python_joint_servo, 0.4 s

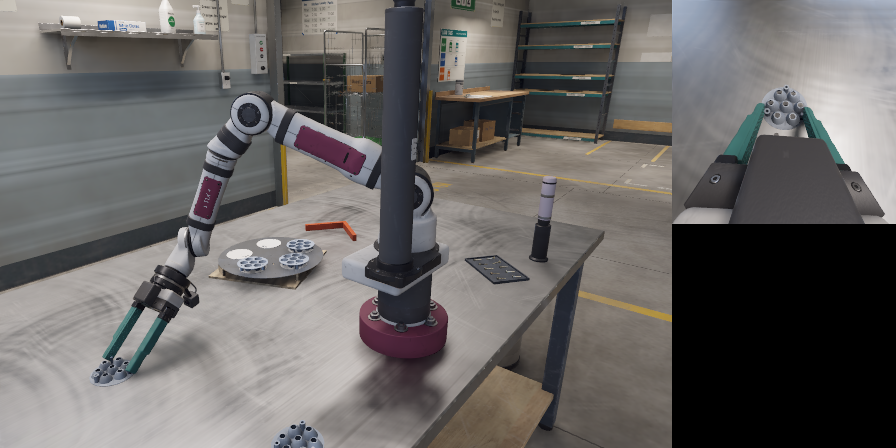R joints -33 58 99 81 50 -162, 318 405 17, -9 75 -66, 99 12 0, 57. Camera -425 704 510, 61 -72 -33, -77 -64 -1
arm.servo_j([-0.579, 1.016, 1.725, 1.419, 0.870, -2.831])
arm.gripper.move(0.057)

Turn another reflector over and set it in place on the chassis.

arm.servo_j([-0.578, 0.986, 1.740, 1.401, 0.871, -2.793])
arm.gripper.move(0.052)
